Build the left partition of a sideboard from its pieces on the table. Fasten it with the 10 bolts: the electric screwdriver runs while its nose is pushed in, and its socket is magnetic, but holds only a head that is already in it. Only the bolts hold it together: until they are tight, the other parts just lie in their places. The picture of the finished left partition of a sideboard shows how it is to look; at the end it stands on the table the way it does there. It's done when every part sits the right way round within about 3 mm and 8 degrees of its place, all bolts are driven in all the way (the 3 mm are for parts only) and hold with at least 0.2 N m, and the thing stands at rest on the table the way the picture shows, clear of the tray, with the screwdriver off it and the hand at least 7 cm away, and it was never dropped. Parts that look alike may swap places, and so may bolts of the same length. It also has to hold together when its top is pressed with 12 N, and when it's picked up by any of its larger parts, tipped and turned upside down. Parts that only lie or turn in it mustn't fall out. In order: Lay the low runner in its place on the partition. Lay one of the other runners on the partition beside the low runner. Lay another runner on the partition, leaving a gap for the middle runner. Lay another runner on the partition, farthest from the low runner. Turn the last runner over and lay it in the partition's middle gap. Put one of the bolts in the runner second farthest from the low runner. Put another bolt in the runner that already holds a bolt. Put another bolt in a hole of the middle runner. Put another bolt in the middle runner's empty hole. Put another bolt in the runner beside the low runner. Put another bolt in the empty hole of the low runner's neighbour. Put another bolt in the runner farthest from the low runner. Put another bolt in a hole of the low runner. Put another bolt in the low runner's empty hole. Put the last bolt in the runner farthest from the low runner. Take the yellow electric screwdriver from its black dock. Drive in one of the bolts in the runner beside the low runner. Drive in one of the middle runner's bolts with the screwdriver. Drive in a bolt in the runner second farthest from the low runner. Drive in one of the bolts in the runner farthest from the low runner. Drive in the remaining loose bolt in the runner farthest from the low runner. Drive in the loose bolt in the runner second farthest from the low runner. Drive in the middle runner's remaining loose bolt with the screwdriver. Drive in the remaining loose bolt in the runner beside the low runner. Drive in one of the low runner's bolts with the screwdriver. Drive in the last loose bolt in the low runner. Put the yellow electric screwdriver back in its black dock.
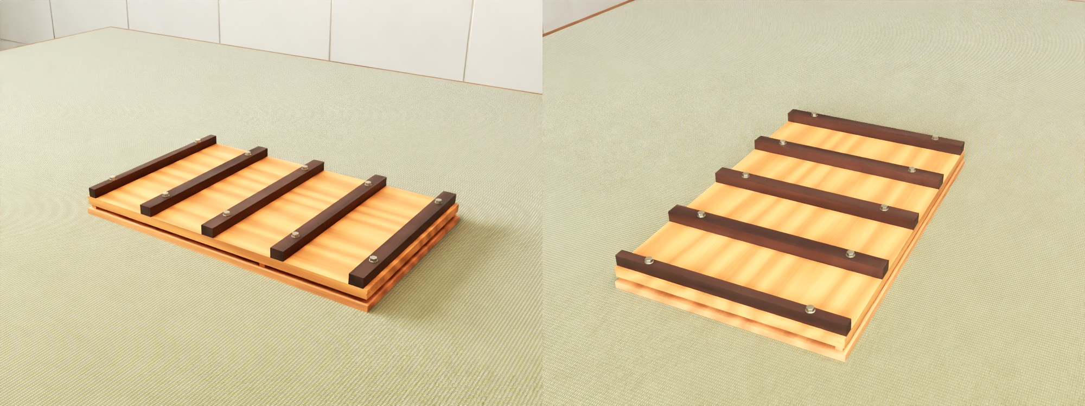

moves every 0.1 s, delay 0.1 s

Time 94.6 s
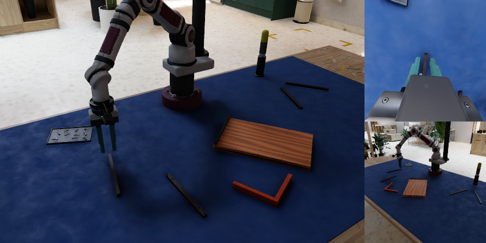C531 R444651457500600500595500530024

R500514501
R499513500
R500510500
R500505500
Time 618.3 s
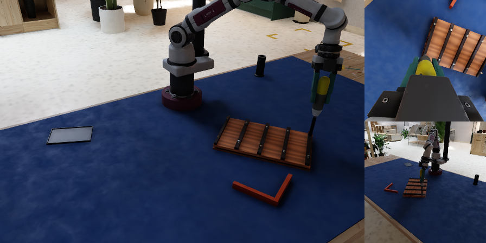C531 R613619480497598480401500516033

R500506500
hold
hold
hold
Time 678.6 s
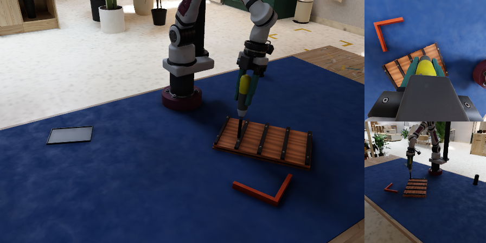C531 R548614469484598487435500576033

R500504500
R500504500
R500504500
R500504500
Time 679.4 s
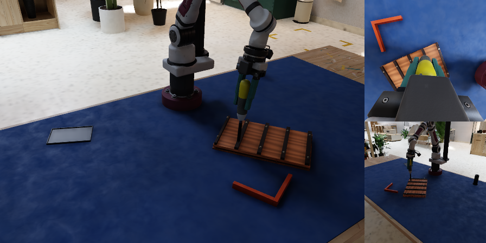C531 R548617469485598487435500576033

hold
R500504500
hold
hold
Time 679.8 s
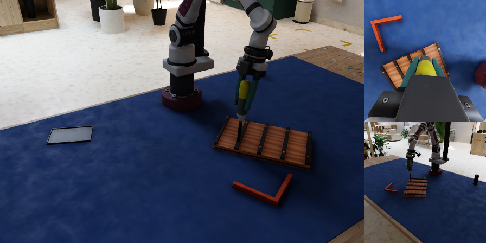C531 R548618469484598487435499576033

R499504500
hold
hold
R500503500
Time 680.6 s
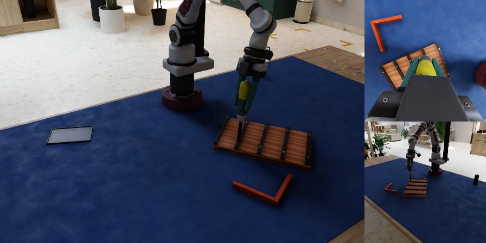C531 R548618469484598487435499576033

hold
R499504500
hold
hold
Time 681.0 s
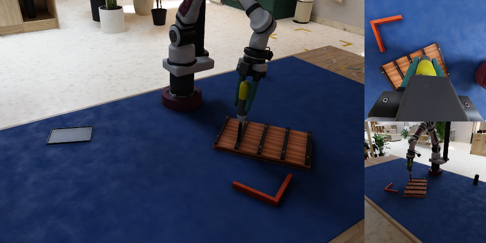C531 R548618469484598487435499576033

R500504500
hold
hold
hold
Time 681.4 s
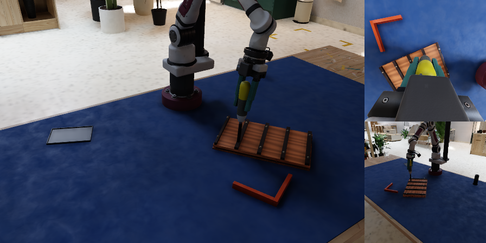C531 R548618469484598487435499576033

R499504500
hold
R500504500
R500504500
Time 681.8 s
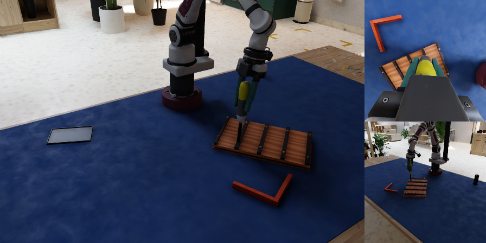C531 R548619469484598487435500576033

hold
hold
hold
R499504500
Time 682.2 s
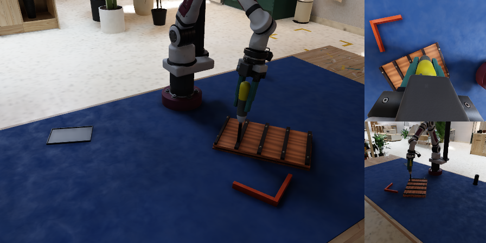C531 R548619469484598487435499576033

hold
R500504500
R500504500
hold
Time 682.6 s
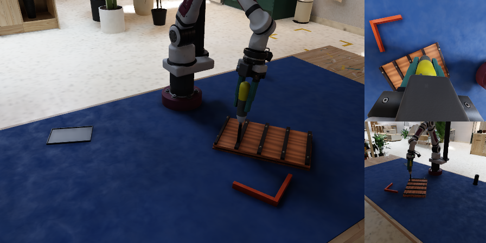C531 R548619469484598487435499576033

hold
R499504500
hold
R500504500
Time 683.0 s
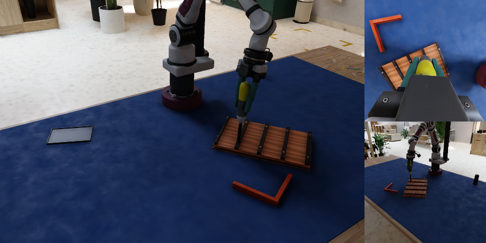C531 R548619469484598487435499576033

R500504500
hold
R499505500
hold
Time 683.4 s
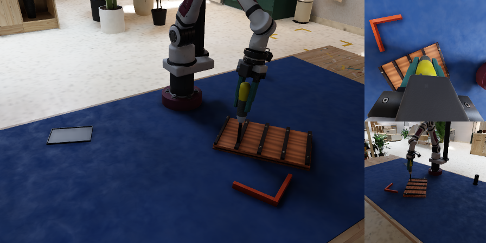C531 R548619469484598487435499576033

hold
hold
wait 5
R500504500499499500500
R500503500499497500500
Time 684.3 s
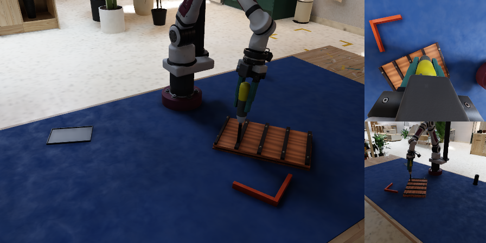C531 R548619469484598487435500576033

R500492500500496500500
R499475500
R499475500
R500489500
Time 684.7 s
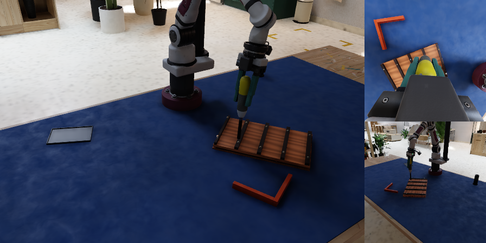C531 R548613469485598486432500573033

hold
hold
hold
hold
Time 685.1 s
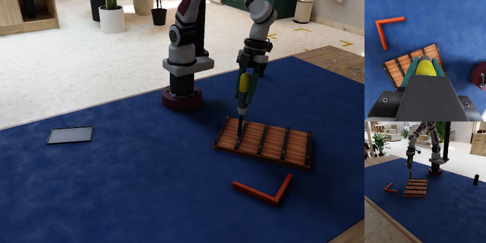C531 R548612469485598487432500573033

hold
hold
hold
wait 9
R496499501500501500500
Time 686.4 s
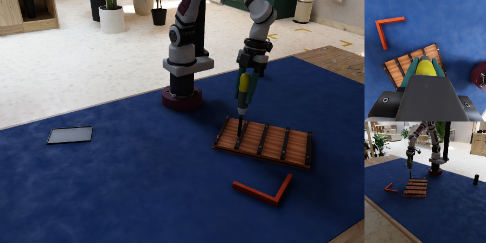C531 R548612469485598487432500573033

R490500503500503500500
R479500508499507500500
R470499512499512500500
R469498512500513500500
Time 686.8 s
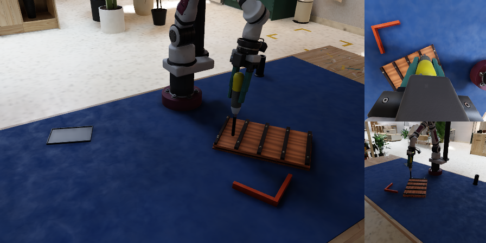C531 R541612472484598486438501578033

R473499510500511500500
R481500507500507501500
R489499504
R496499502
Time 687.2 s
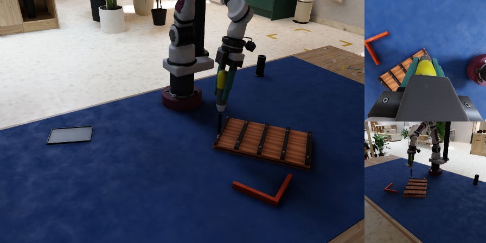C531 R531612475483598489449501586033

hold
hold
R500499500
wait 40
R501501501
R502504502
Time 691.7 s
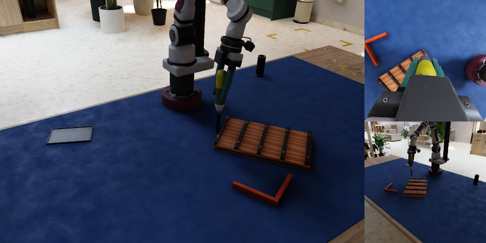C531 R531612476482598489449501586033

R502505502
R502505501
R501504500
R500501500
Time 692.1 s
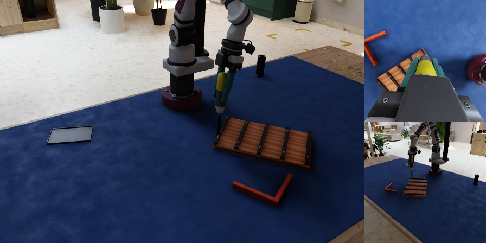C531 R531615476482598489449501586033

hold
R500500500
R500502500
R500502500
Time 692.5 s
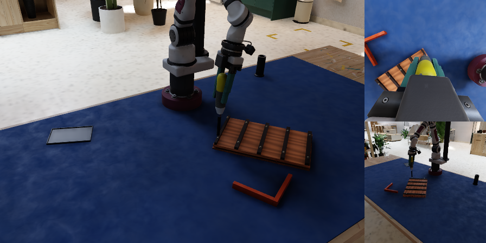C531 R531615476482598489449501586033

R500502500
R500503501
R499503501
R499503500
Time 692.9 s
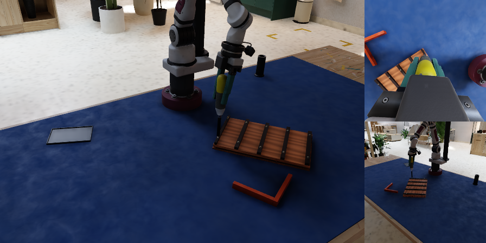C531 R531616476483598489449501586033

hold
hold
hold
hold
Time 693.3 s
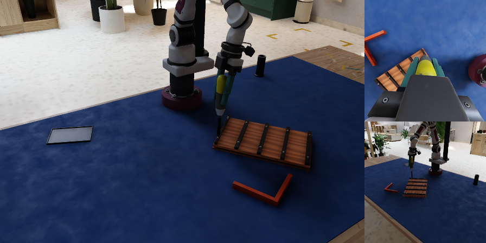C531 R531617476483598489449501586033

hold
hold
R499503500
hold
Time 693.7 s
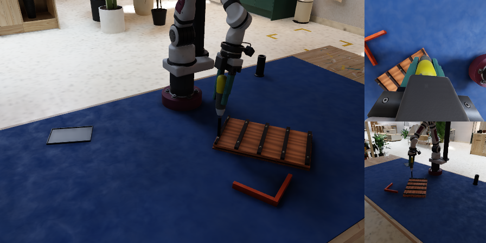C531 R531617476484598489449501586033

hold
R498502501
hold
hold
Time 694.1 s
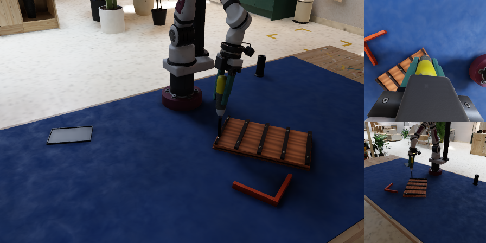C531 R532617476484598488449502586033

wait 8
R498501501
R498498501
R498495501
R499496500
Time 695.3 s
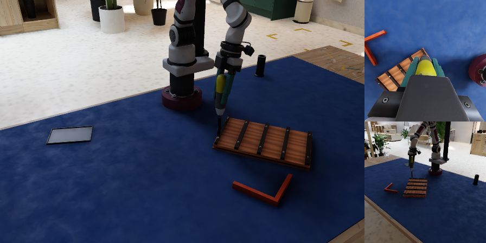C531 R531616476483598489449501586033

R500496500
R500495500
R500495500
R500497500
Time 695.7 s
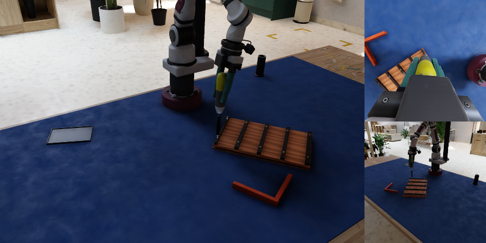C531 R531614476482598489449501586033

R501497500
R501495500
R500494500
R500495500
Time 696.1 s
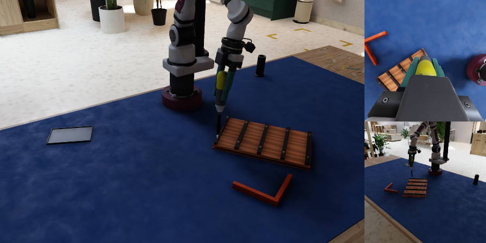C531 R531613476482598489449501586033

R500496500
hold
hold
R500499500
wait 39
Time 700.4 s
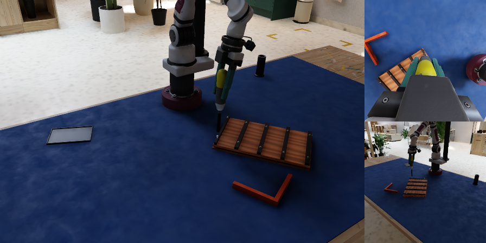C531 R531612476482598489449501586033

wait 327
R500501500
R499504500
R499504500
R500503500
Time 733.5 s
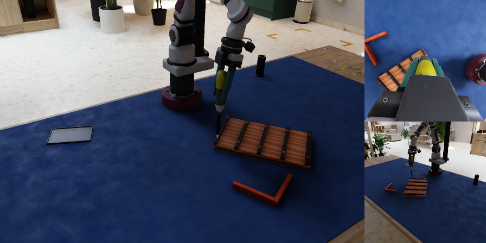C531 R531613476482598489449501586033

R500502500
R500502500
R500502500
R500502500
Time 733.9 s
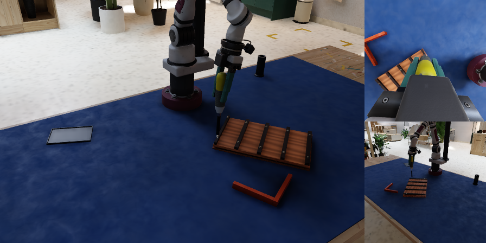C531 R531615476482598489449501586033

R500503500
R500503500
R500503500
R500503501
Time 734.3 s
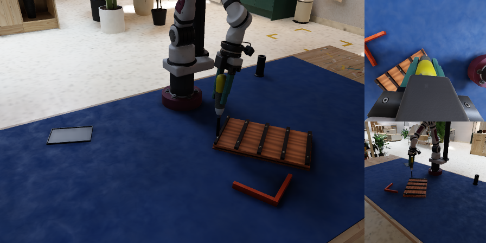C531 R531616476483598489449501586033

hold
hold
hold
R500502500
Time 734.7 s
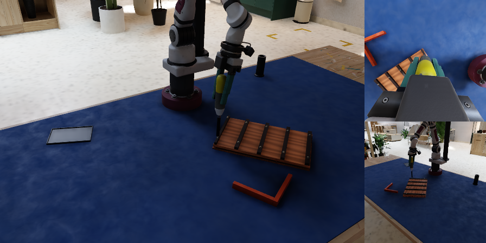C531 R531616476483598489449501586033

hold
hold
hold
R499502500
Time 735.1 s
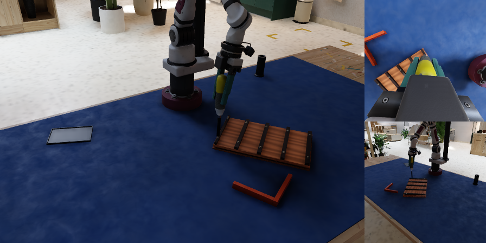C531 R531616476483598488449502586033

hold
hold
R499503501
hold
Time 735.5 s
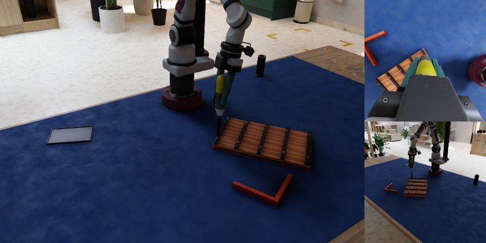C531 R531617476483598488449502586033

R499502501
hold
hold
hold
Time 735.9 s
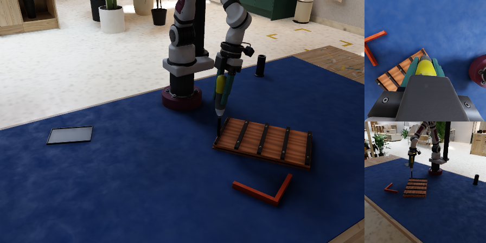C531 R531617476483598488449502586033

hold
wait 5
R499500501
R499497501
R499495501
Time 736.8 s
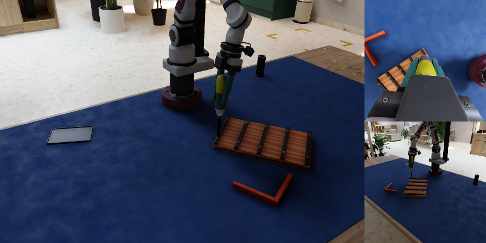C531 R531616476483598488449502586033

R499495500
R500495500
R500496500
R500496500
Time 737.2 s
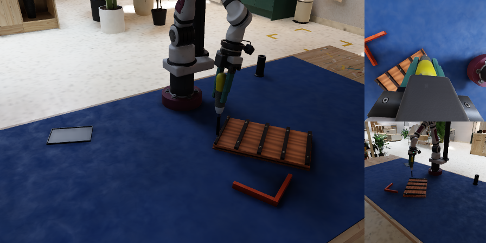C531 R531615476482598489449501586033

R500497500
R500496500
R500495500
R500494500
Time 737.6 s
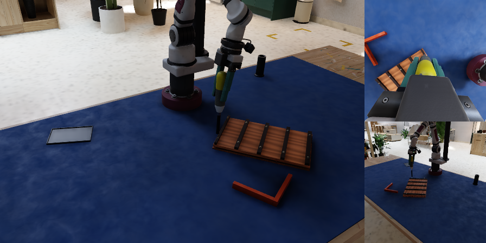C531 R531614477482598489449501586033

R501495500
R501496500
R500498500
hold
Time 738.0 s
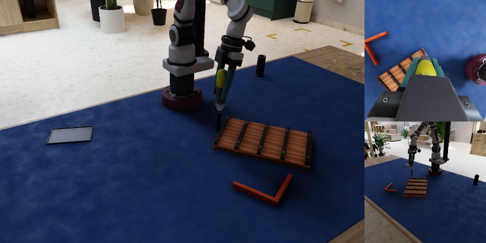C531 R531612476482598489449501586033

hold
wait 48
R501501500
R502505499
R502507499
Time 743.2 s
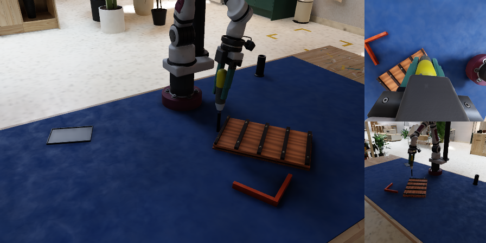C531 R531612476482598489449501586033

R501506499
R500504500
R500503500
R500502500
